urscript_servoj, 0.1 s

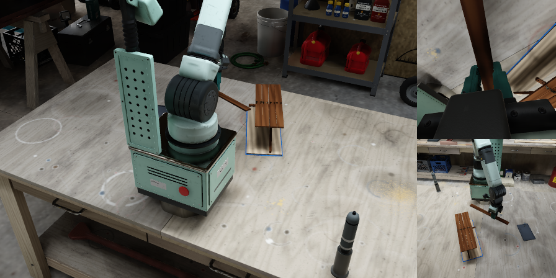R joints 1 35 24 115 -20 39 -28, 391 98 188, -10 -2 -99, 89 -44 -8, 23. Camera -927 -554 1003, 72 37 -58, 45 -89 -1
servoj([0.0166, 0.6166, 0.4105, 2.0098, -0.3431, 0.6872, -0.4949])
rq_move(192)

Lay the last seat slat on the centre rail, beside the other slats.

servoj([0.0718, 0.6167, 0.3525, 1.9742, -0.2726, 0.6457, -0.3927])
rq_move(255)
